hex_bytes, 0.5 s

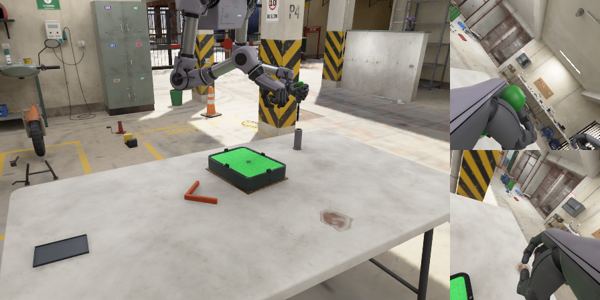R 187 305 1193, 9 100 -2, 94 -9 -32, 1, tips 16 35 108, 22 58 110, 5 44 74, -11 40 66, -27 38 60. L 352 311 1571, -36 0 -93, -93 2 36, 0, tips 15 -21 123, 19 -27 114, 5 -43 76, -11 -39 74, -26 -36 72. Base. Camera 641, 0 37 93, 100 1 0

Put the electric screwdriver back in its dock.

800800800800800800FD7800800800800800800800800800800800800800800800800800800800800800FFF80080080080080080080080080080080080080080080083D853800
